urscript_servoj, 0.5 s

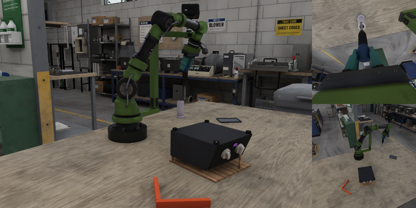R joints -43 26 50 80 -26 99 -118, 4 432 279, -41 1 -91, -4 -100 0, 34. Camera 821 -805 378, -62 76 -20, 77 64 0
servoj([-0.7458, 0.4517, 0.8801, 1.3905, -0.4503, 1.7238, -2.0633])
rq_move(162)

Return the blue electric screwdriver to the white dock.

servoj([-0.7912, 0.4450, 0.8920, 1.4266, -0.4220, 1.6604, -1.9921])
rq_move(253)
